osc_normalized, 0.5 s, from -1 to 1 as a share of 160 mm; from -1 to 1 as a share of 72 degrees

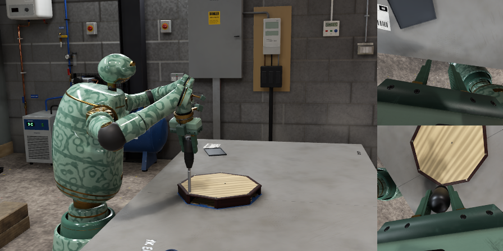R 460 -342 971, 13 23 -96, 87 -50 0, 36. L 468 331 940, 0 0 -100, -34 -94 0, 40. Base. Camera 417 -1952 1373, 3 98 -19, 100 -3 -2

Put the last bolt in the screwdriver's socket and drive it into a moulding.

[0.002, -0.003, -0.014, 0.000, 0.000, 0.000, 0.53, 0.000, 0.000, 0.000, 0.000, 0.000, 0.000, 0.27, 0.000, 0.000, 0.000]
